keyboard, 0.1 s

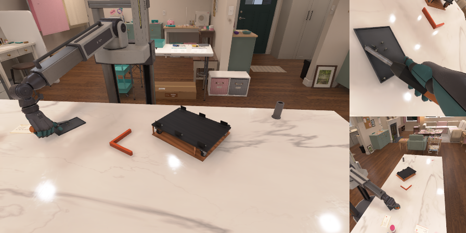R -646 562 758, -40 92 3, 88 39 -27, 0, tips 65 96 78, 21 41 86, 5 34 79, -11 32 74, -28 39 72. Base. Camera 573, 0 52 86, 100 1 0

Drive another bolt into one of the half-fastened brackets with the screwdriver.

> d6 w7
